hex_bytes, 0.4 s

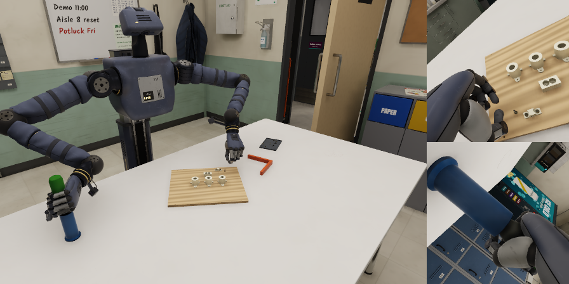R -509 496 606, -75 9 -66, 66 16 -73, 0, tips 36 62 103, 20 34 72, 6 33 72, -9 28 68, -21 27 68. L 67 569 1047, -15 98 -11, -24 7 97, 3, tips 18 -34 106, 18 -60 108, 6 -43 74, -10 -40 66, -22 -39 60. Camera 624, 0 41 91, 100 0 0

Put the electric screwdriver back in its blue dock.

800800800800800800C9877C55D92080B986B5B7FF906AEE7FE820A467F48019E7800800800800800800F7F800800800800800800800800800800800800800800800
